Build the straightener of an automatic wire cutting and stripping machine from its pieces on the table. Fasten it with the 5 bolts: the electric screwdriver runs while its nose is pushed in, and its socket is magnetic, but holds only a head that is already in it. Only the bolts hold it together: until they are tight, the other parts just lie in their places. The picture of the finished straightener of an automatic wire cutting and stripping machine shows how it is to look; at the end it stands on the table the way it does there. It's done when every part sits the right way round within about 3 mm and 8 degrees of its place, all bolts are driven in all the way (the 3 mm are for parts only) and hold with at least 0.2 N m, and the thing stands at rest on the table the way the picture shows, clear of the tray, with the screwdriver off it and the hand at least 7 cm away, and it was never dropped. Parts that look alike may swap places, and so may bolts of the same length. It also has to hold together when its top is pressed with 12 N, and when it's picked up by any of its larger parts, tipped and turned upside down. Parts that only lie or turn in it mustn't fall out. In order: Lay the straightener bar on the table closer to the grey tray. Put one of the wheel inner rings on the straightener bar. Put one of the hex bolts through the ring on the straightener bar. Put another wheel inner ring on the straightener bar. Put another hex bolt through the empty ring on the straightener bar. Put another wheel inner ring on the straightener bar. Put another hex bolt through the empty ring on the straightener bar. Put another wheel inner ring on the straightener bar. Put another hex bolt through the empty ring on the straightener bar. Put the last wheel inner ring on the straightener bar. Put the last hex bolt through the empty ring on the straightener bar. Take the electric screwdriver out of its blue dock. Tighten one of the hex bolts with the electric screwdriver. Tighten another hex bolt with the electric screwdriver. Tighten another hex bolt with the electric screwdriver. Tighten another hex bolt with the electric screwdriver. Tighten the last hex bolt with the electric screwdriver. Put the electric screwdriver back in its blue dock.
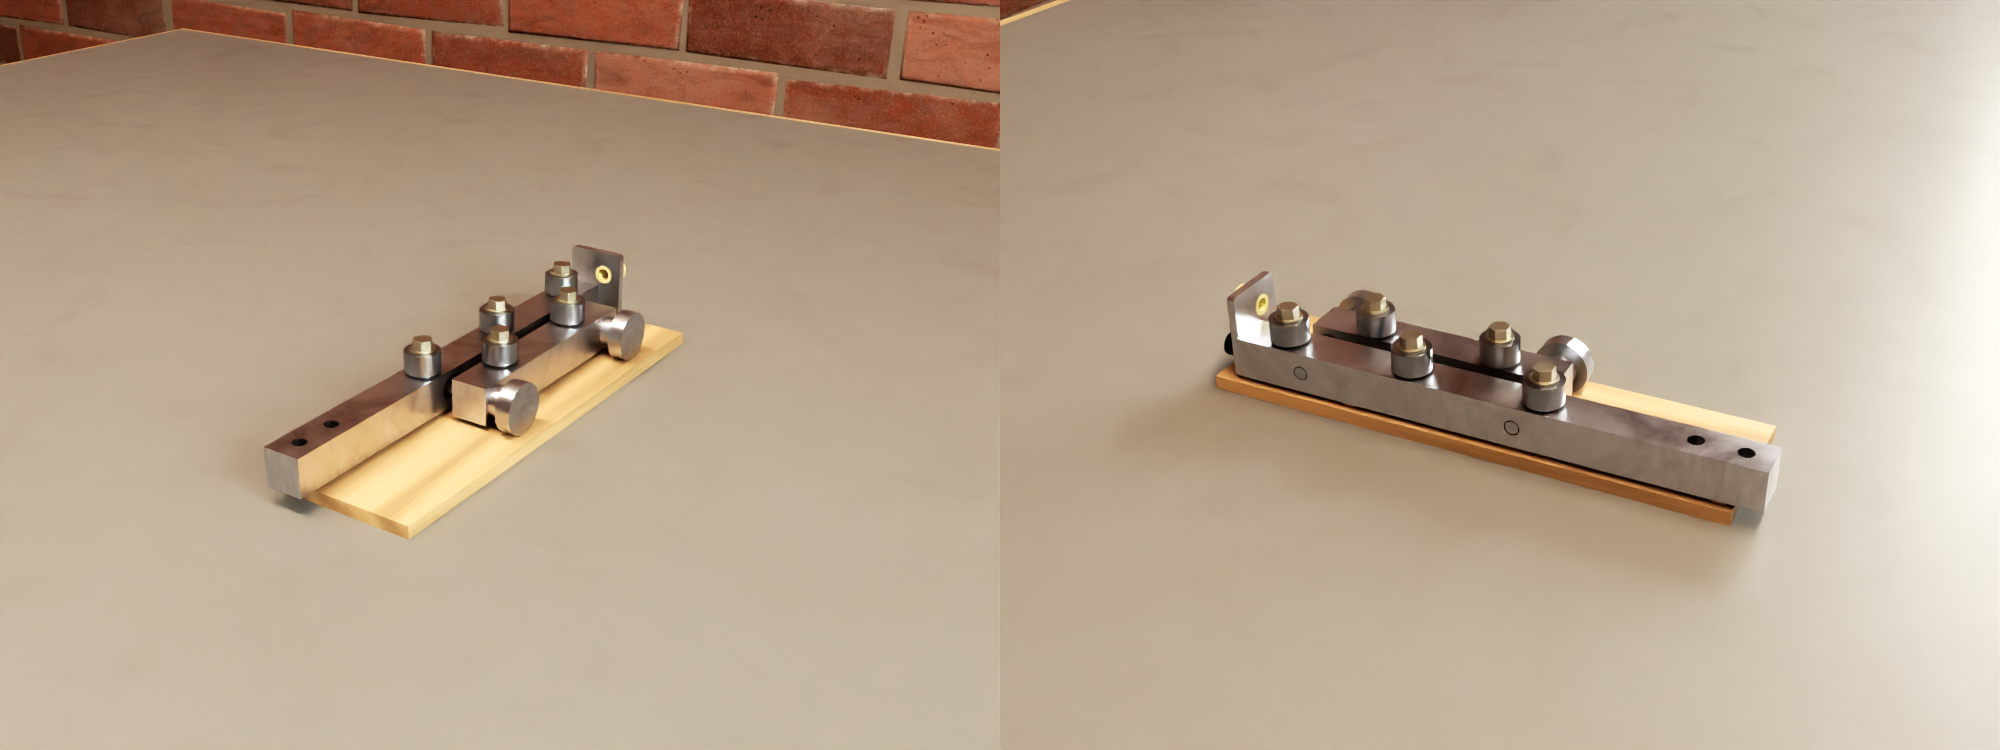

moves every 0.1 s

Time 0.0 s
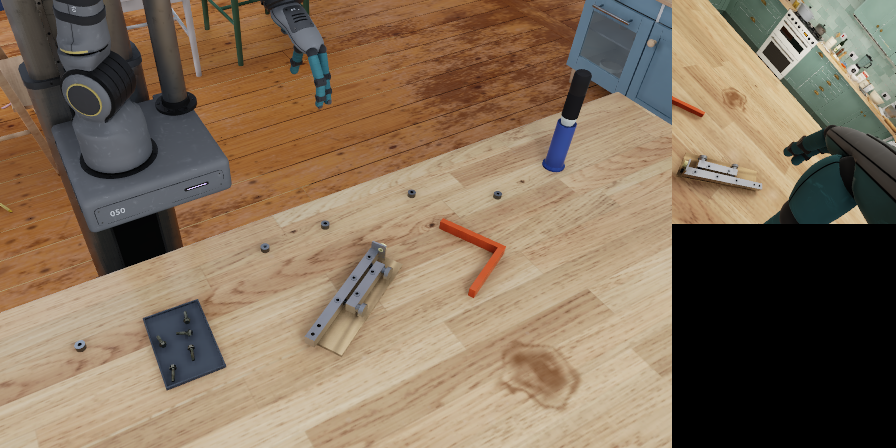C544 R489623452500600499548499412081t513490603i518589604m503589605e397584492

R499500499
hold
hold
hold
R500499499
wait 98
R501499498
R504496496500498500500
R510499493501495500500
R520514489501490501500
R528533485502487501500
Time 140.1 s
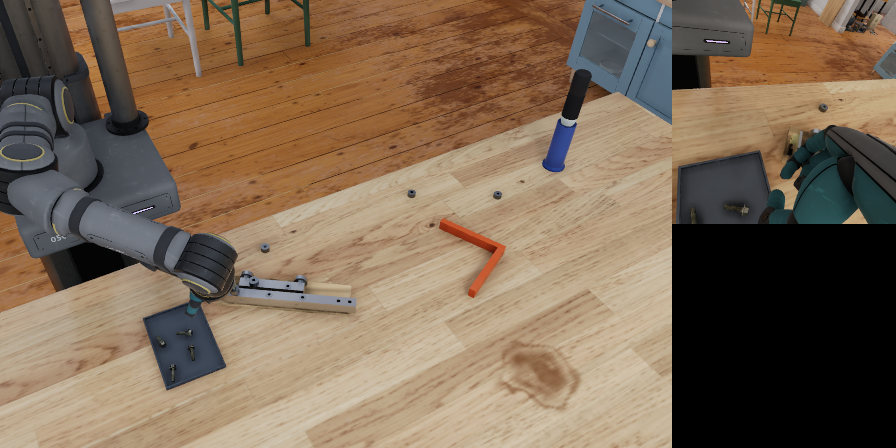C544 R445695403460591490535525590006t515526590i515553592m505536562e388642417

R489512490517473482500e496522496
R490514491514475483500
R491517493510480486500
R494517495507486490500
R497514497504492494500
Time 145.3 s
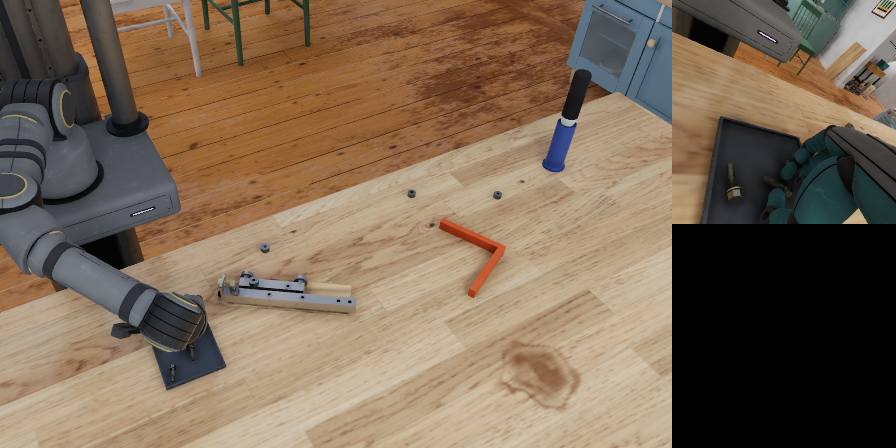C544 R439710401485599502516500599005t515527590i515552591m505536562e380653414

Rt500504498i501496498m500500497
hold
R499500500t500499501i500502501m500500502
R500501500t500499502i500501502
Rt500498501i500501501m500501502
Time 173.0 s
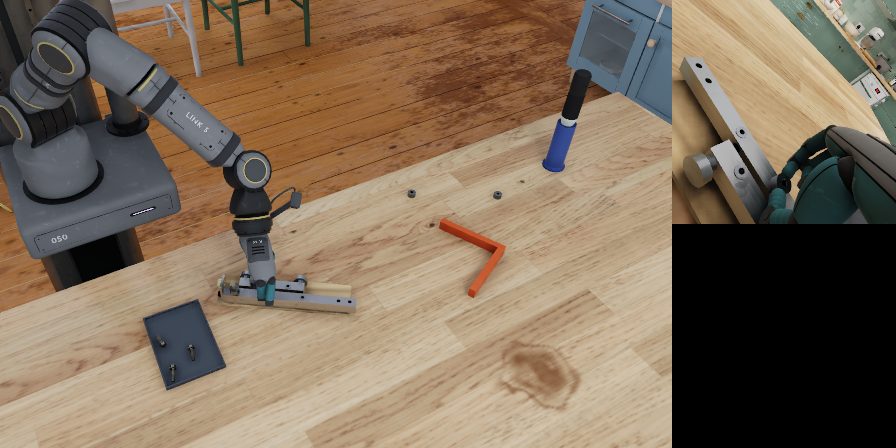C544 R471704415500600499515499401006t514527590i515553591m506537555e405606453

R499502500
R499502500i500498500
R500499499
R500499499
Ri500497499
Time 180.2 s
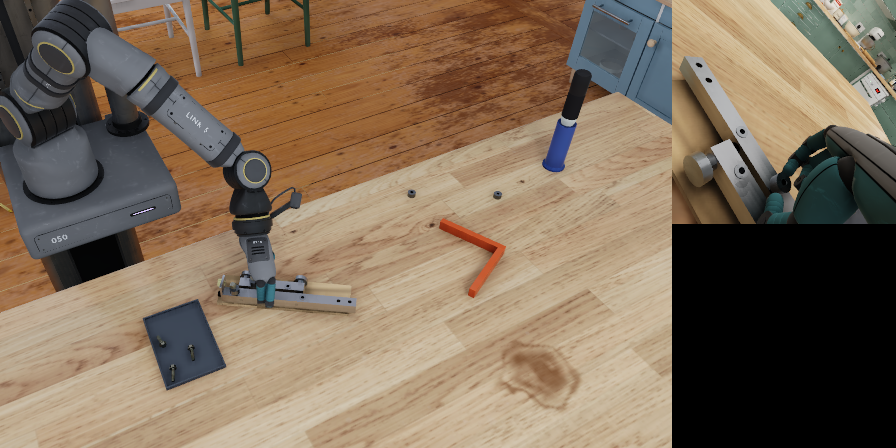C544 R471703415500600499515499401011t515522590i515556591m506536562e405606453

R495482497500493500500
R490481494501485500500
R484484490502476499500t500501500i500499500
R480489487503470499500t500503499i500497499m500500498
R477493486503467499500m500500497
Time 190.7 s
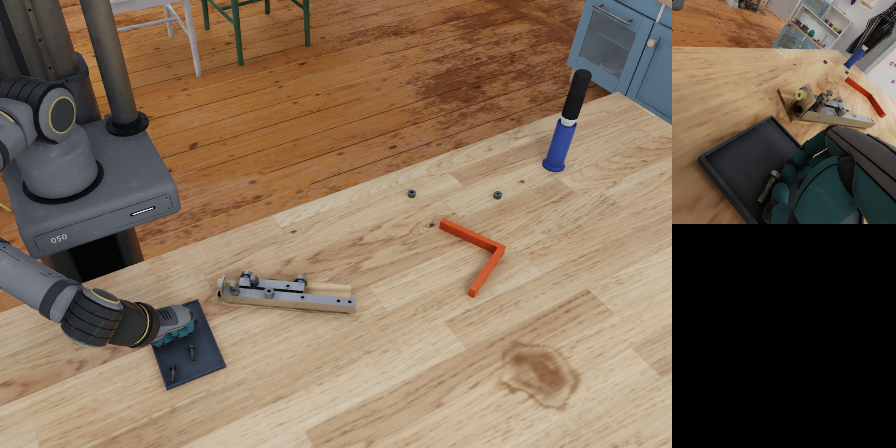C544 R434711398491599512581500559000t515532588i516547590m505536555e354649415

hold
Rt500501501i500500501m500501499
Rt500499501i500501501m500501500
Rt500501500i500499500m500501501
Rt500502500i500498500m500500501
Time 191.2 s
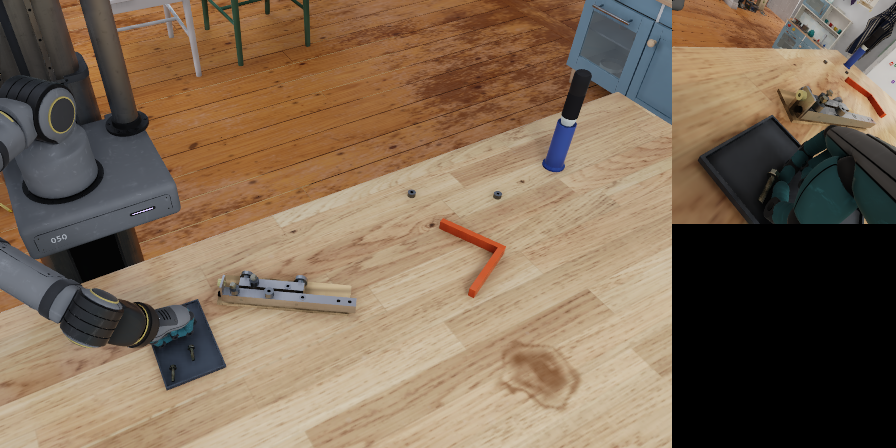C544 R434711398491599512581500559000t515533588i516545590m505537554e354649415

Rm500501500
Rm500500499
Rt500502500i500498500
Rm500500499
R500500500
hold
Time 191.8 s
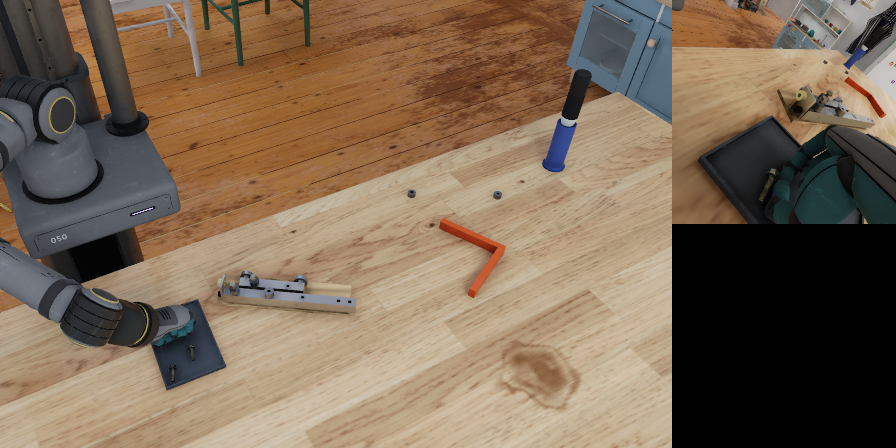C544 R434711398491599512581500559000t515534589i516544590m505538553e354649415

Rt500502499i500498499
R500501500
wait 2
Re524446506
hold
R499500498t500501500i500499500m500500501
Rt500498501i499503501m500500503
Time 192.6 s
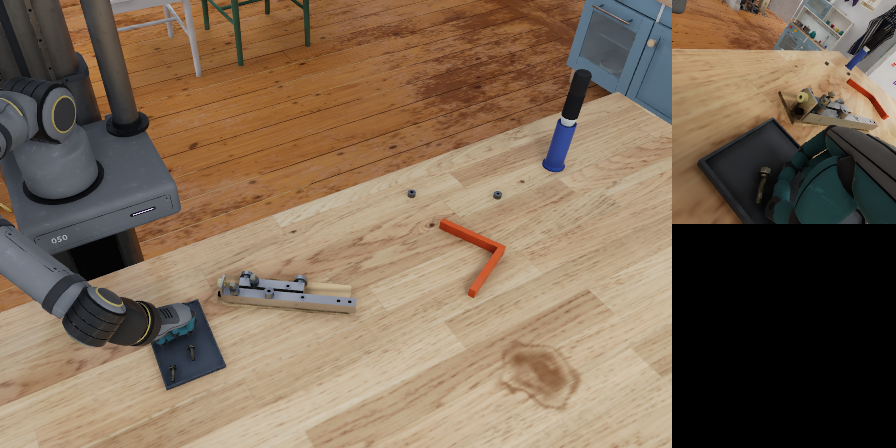C544 R434711399490599513580500560000t515534588i516544590m505538553e359636416

Rt500495502i499505502m500500506
R500500499i499506502m500499505
Rt500495502i499506502m500500503
Rt500495502i499505502m500500502
Rt500492502i499508502m500500502
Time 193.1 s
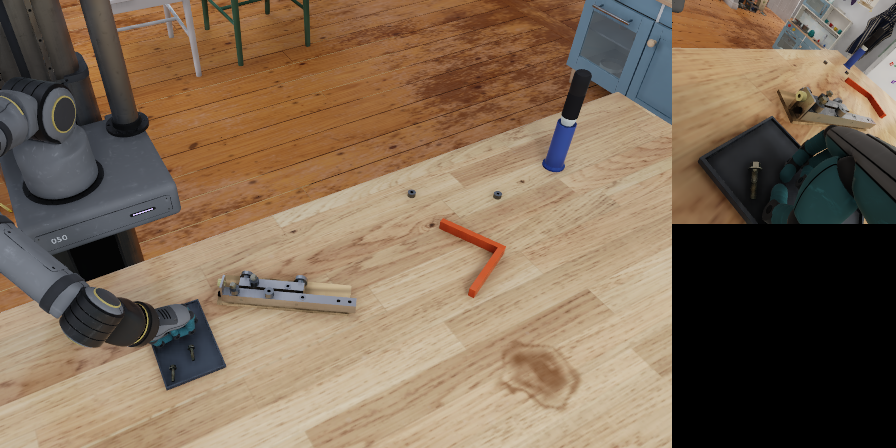C544 R434710398491599512581500559000t515530590i515549591m505537559e360635416

Rt500492501
Rt500492501i499507501m500500502
Ri499505501m500500502
Ri499503501
Rt500502500i500497500
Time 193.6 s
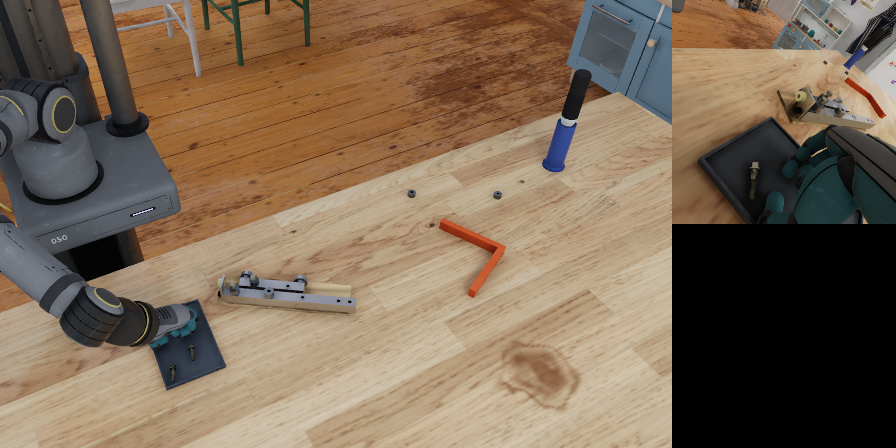C544 R434710398491599512581500559010t515523590i515555591m506537562e360635416

Rt500505499i501494499m500500497
hold
hold
Rt500503499i500498499m500500497
hold
Rt500501500m500500497
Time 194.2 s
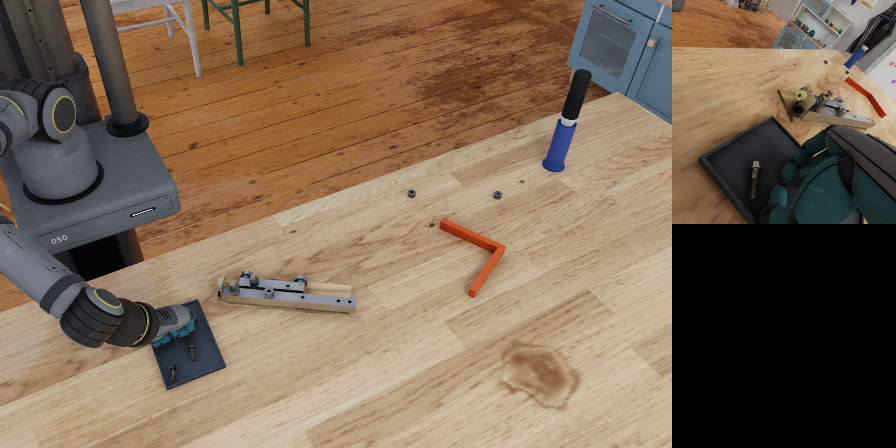C544 R434711398491599512581500559002t515529589i515549590m506537558e360635416

Ri500501501
Rt500499501i500502501
hold
Rt500498501m500500502
R500495500i499502501
R500487500m500500503
R502479496
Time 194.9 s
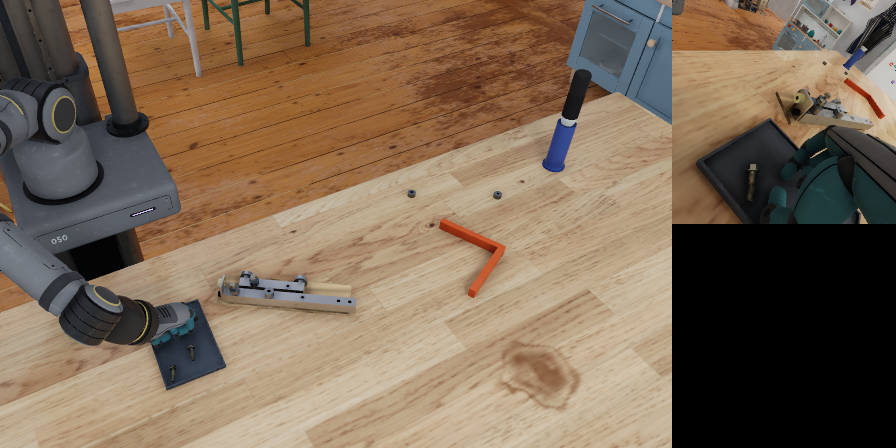C544 R434709398491599512581500559003t515528589i515551591m506537558e360634417

R505475490t500498501i500502501m500500505
R506484488500499500500m500500502
R505499490m500500502
R502508495m500500501
hold
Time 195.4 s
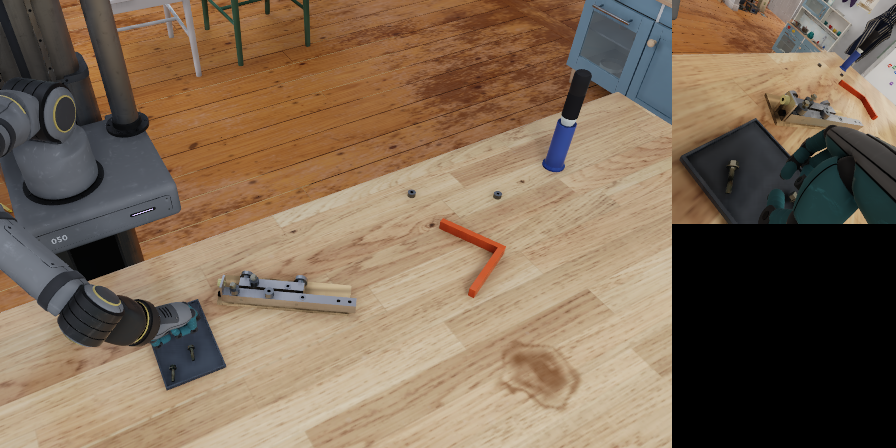C544 R436705395491599512580500560006t515526590i515553592m506537561e362634416

hold
R500501500
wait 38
R499499500500501501500
R497496498501504503500
R494493497503507507500
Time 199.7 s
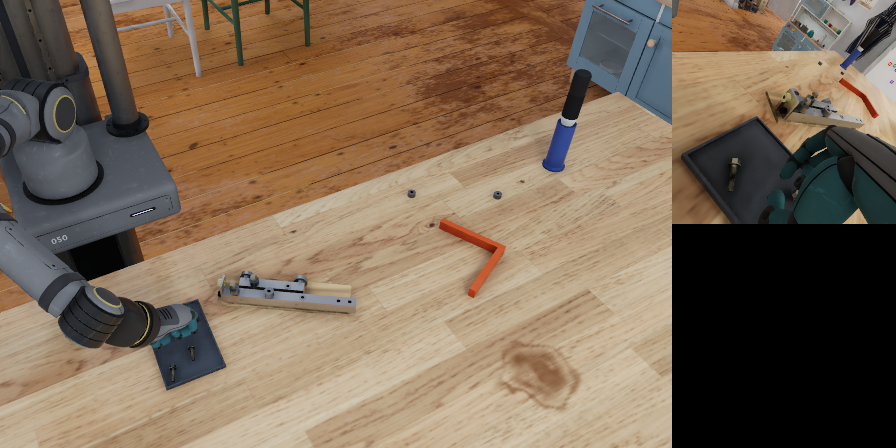C544 R436706395490599512581501559006t515526590i515553592m506537562e363634416

R489491494504513512500
R485491492506518517500
R480493489506523521500
R478493488507525523500
R476495487506527523500
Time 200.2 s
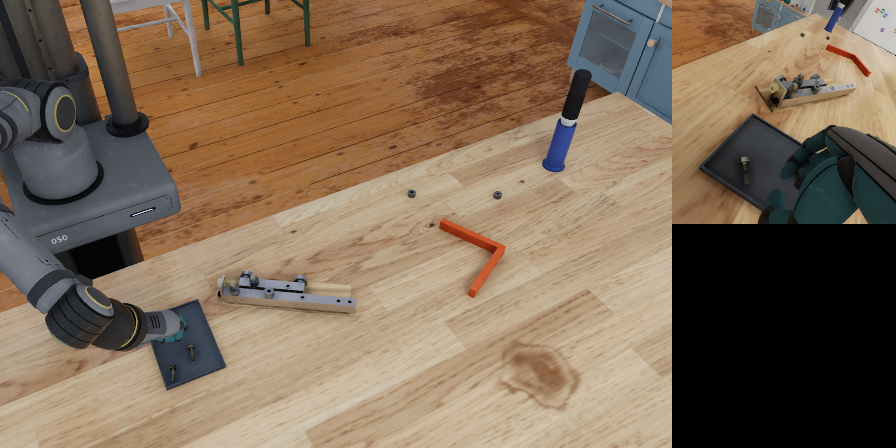C544 R430703392475594523590514541006t515526590i515553592m506537562e365630418

R475495487505528523500
R475496487504528523500
R475497487504528523500
R474497486503529522500
R474498486503529522500
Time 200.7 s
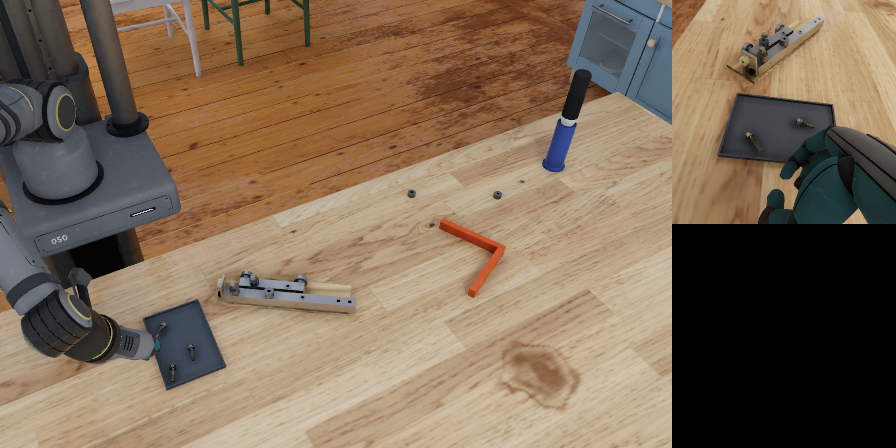C544 R418701387458579545589545503006t515526590i515553592m506537562e367626419

R473497486501530522500e501495501
R473498487501530522500
R473498487500530521500
R473498487499530520500
R473498487498530520500
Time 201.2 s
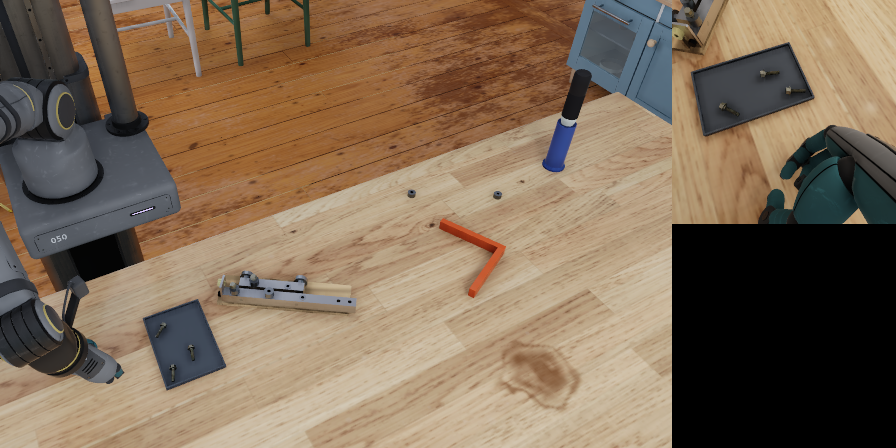C544 R408700382459567562569567473006t515526590i515553592m506537562e368624420

R472498488497530520500
R471498488496531520500
R471498488495531519500
R471498488495531519500
R472499488494531518500
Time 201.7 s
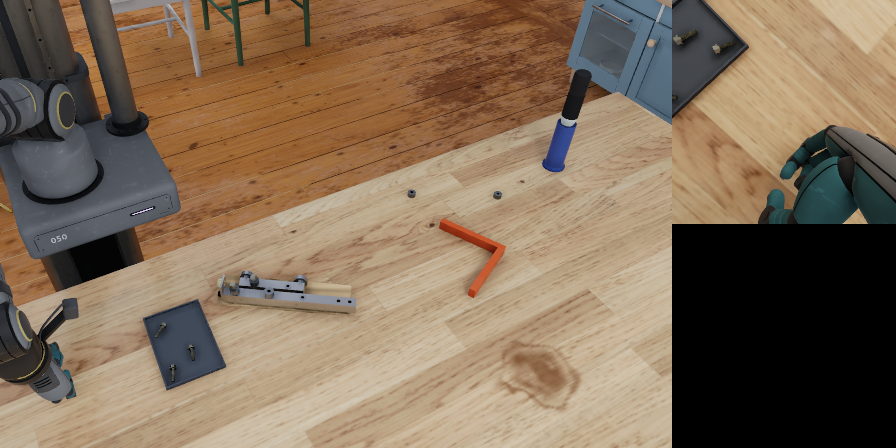C544 R397699378472561574530579447006t515526590i515553592m506537562e369621422

R472498488493531518500
R471498489492531518500
R471498489492531518500
R471498490491531517500
R472498489490531516500
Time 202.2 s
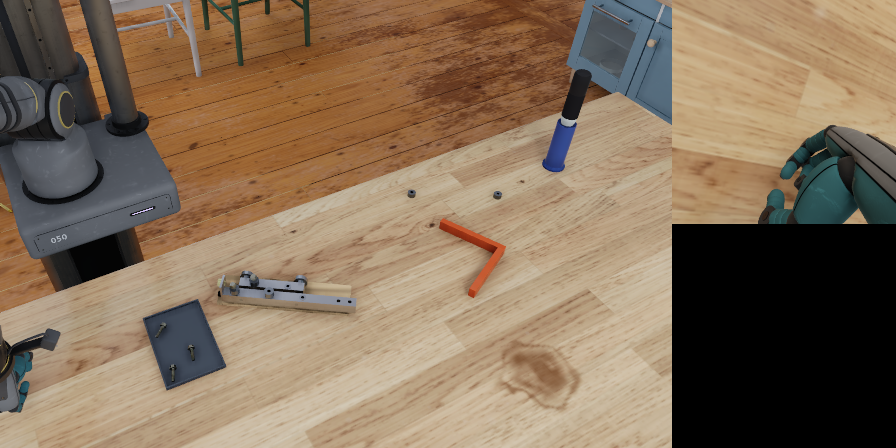C544 R386699373490563577483575436006t515526590i515553592m506537562e369618423

R471498490489531516500
R471498490488531516500
R471498491488531516500
R472498490487530516500
R473498491486530515500
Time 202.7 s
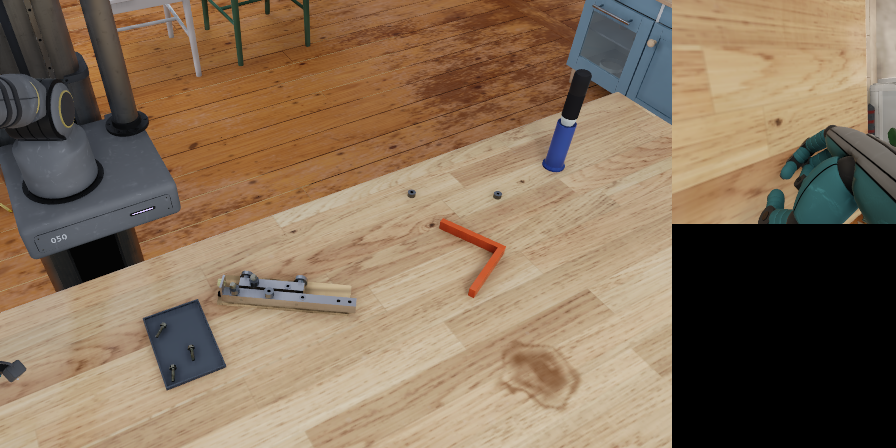C544 R373698368508576564437554444006t515526590i515553592m506537562e370616425

R473499491486530515500e500496503
R473498492485530514500
R473499491484530514500
R474499491483530514500
R474500492483530514500
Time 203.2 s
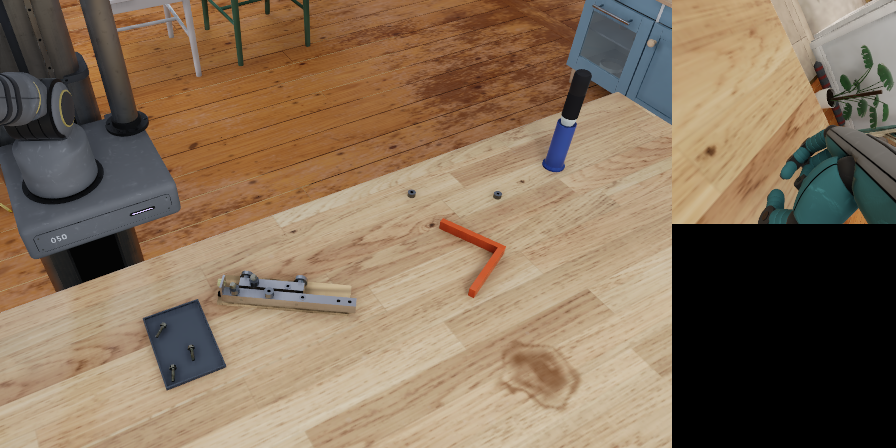C544 R363698364515590541410529468006t515526590i515553592m506537562e371614426

R474500492482529513500
R475500492482529513500
R475501492481529513500
R476501492480528513500
R476502492480528512500
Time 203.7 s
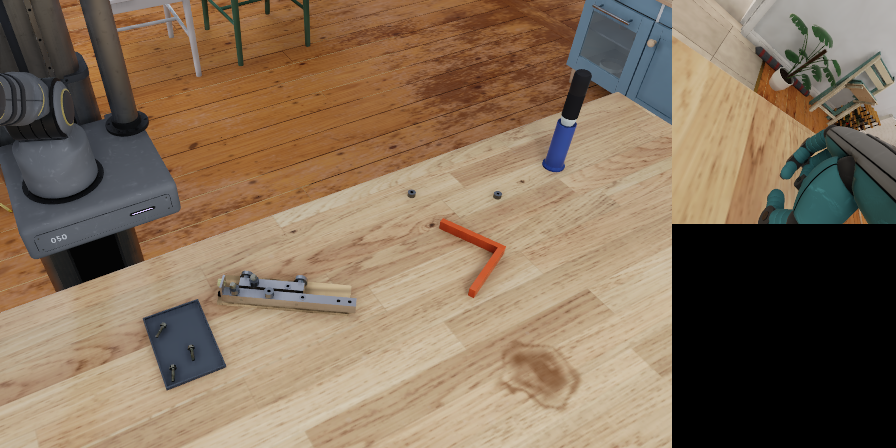C544 R353698360510598514400510500006t515526590i515553592m506537562e374614426

R479503493481526511500
R481503494483523510500
R486503495486517508500
R490502497490512505500
R495501498494506503500
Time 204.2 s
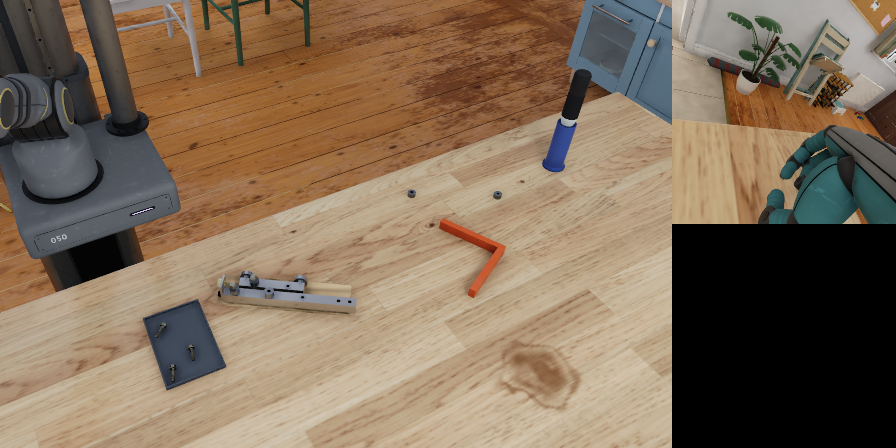C544 R345700357496599489405500531006t515526590i515553592m506537562e377616425

R497500499
hold
hold
R500500500
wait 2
B500505500
B500514500
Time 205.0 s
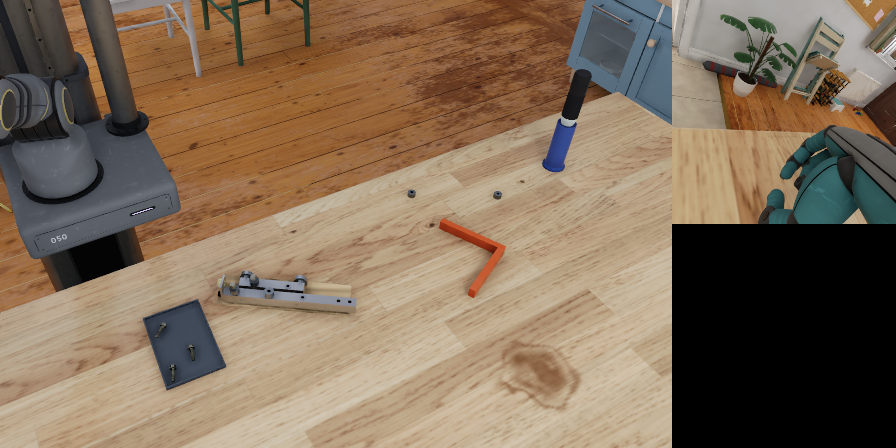C544 R344700356494599485406500534006t515526590i515553592m506537562e377616426

B500525500
B500536500
B500545500
B500553500
B500559500
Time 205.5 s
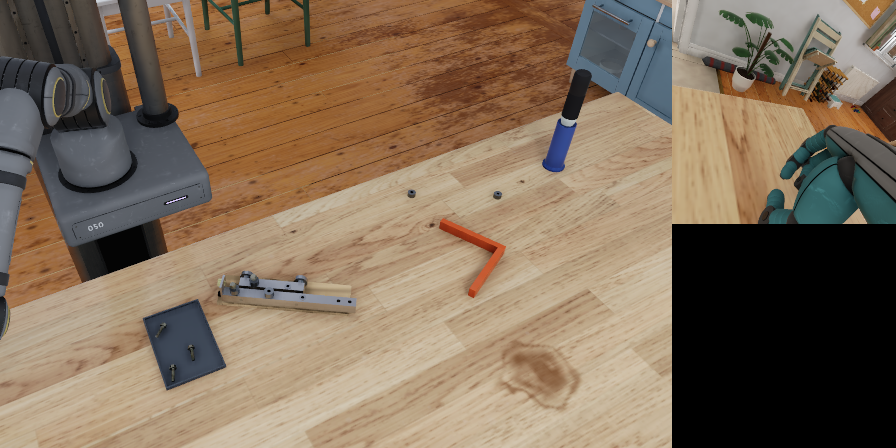C544 R358700364494599485406500534006t515526590i515553592m506537562e394616435

B500565500
B500569500
B500572500
B499572500
B499571500
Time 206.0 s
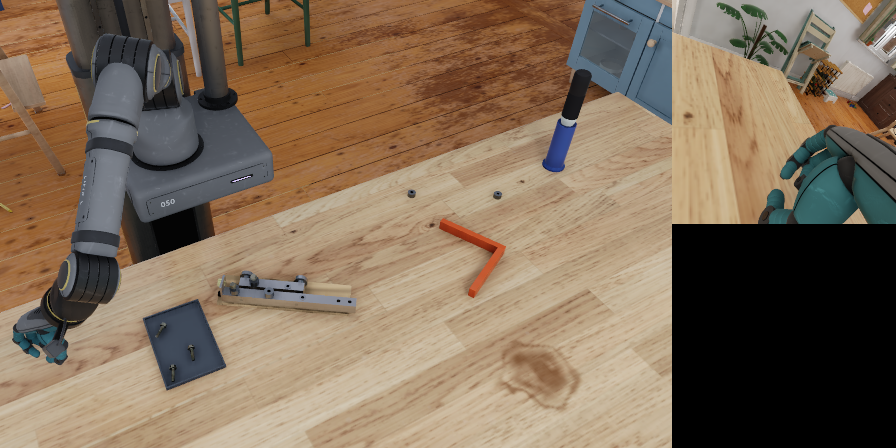C544 R392700383494599485406500534006t515526590i515553592m506537562e425616452

B500568500
B500564500
B500558500
B500551500
B500542500
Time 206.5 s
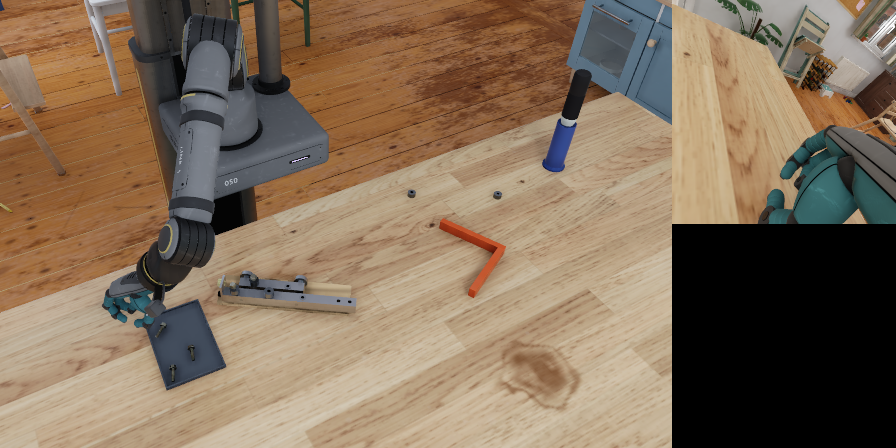C544 R418700398494599485406500534006t515526590i515553592m506537562e453616468

B500533500
B500523500
B500512500
hold
hold
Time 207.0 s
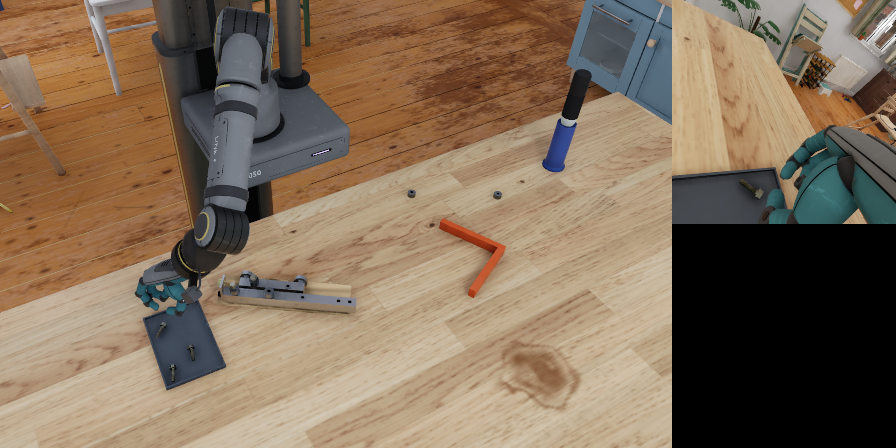C544 R429700404494599485406500534006t515526590i515553592m506537562e462616473

hold
hold
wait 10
R500500500
R501504503
R501510506
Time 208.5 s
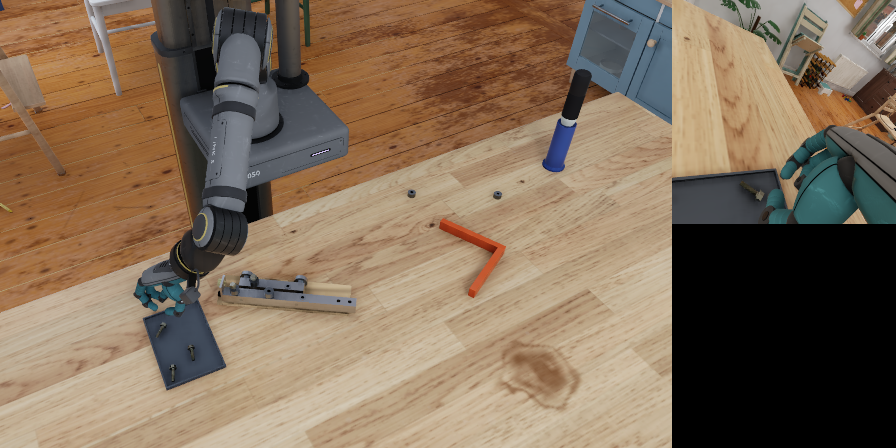C544 R429700404494599485406500534006t515526590i515553592m506537562e462616473

R501515506
R501517504
R500513501
hold
hold
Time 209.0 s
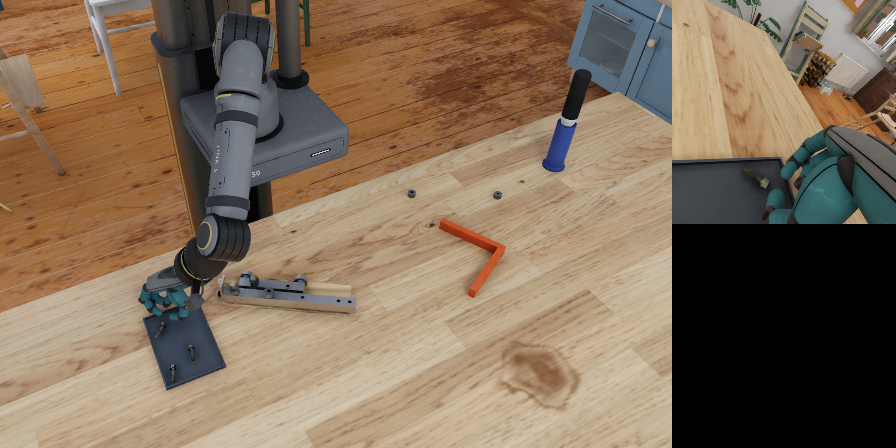C544 R429705405494599485406500534006t515526590i515553592m506537562e463618472

hold
R500500500
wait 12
R499500498
R498500496
R497501494
R497501494
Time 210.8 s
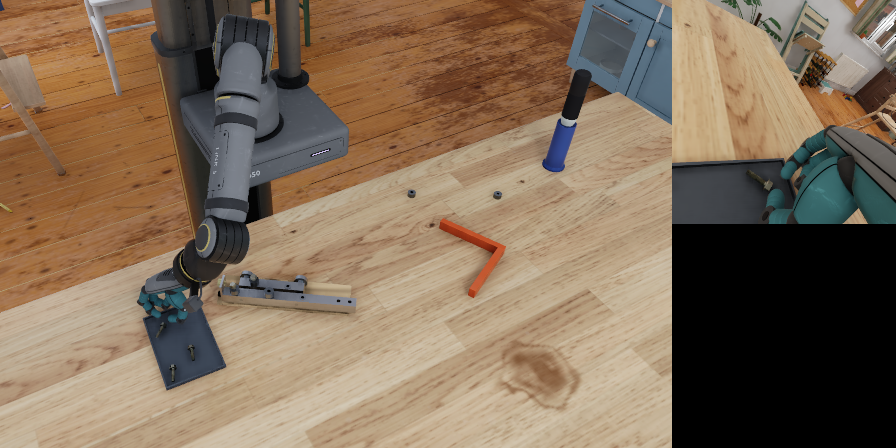C544 R429706404494599485406500534006t515526590i515553592m506537562e462619471

R497502494
R497503495
R497504495
R498504496
R498506497
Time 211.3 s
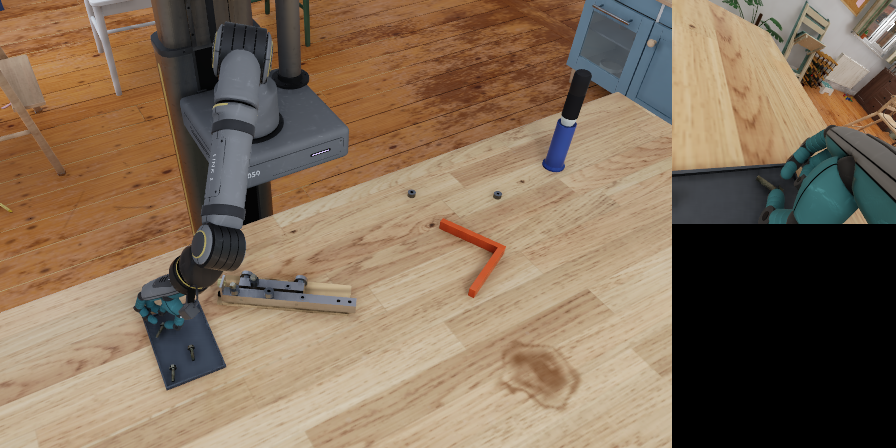C544 R427707402494599485406500534006t515526590i515553592m506537562e462621470

R499506499
R499505499
R500504500
R500504500
R500504500
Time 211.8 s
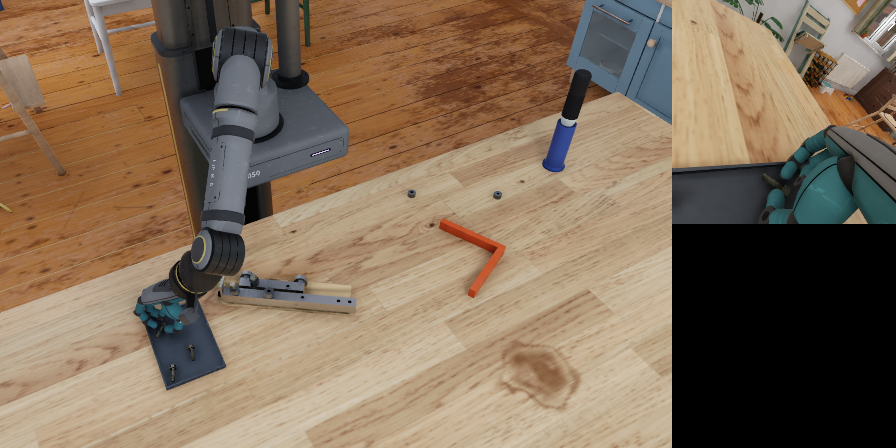C544 R427709402494599485406500535006t515526590i515553592m506537562e462622469

R500504500
R500503500
R500500500
hold
Rt499500500
hold
Ri499500500
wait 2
Rt500501500i500499500
Ri500498499
Rt501504498i501496498m500500498
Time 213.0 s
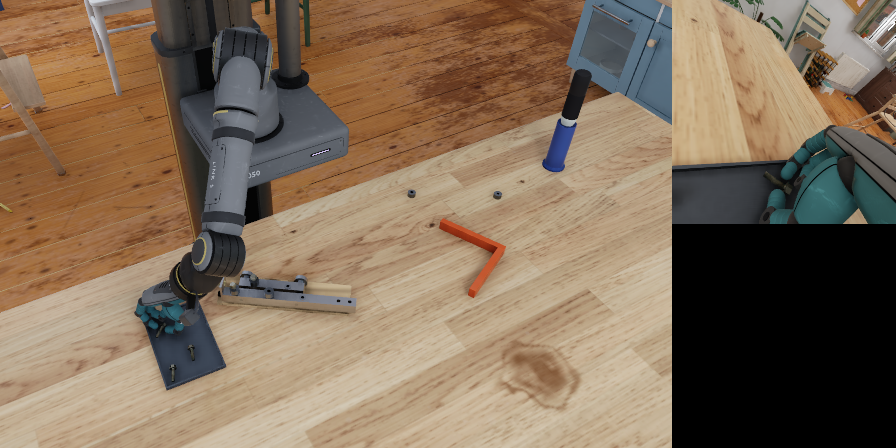C544 R427710402494599485406500534005t514526590i515552592m506537562e462623469

R500501499t501504498i501495498m500500497
Rt501503499i501497499
Rt500502500i500498500m500500497
Rt500502500i500498500m500500497
R500501500t500503500
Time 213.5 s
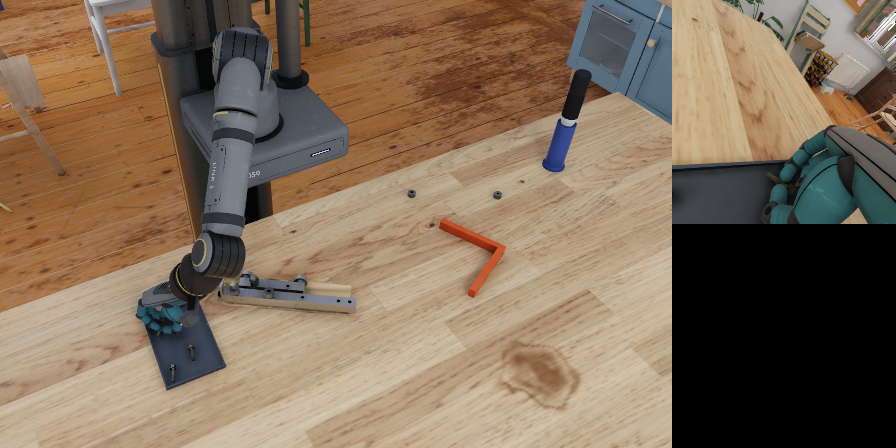C544 R427710402494599485406500534000t515530589i516548590m506537558e462623469

Rt500503499i500498499m500500497
Ri500498500
R500502500t500501500i500499500m500500498
Rt500500501i500500501m500501499
R500501500t500498502i500502502m500500501
Rm500500504
Ri500501501m500499505
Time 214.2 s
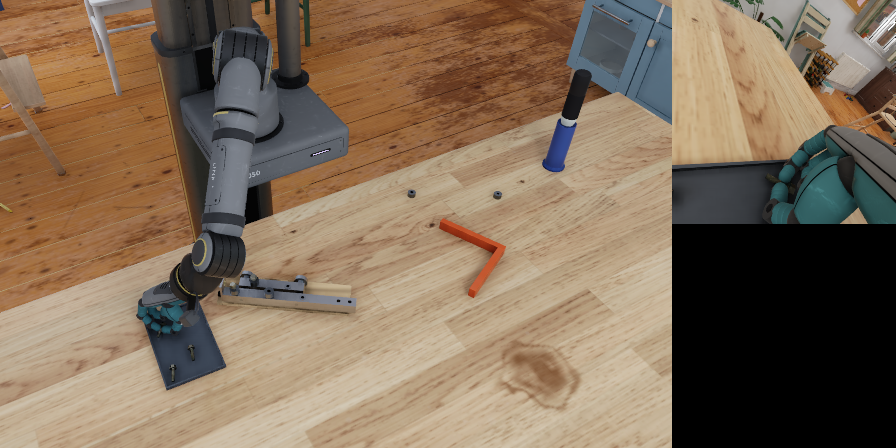C544 R427710402494599485406500534000t515532589i516547591m506537556e462623469

Rt500501500i500498500
R500501500t500503499i500497499m500500499
hold
Rt500504499i500497499
Rm500500497
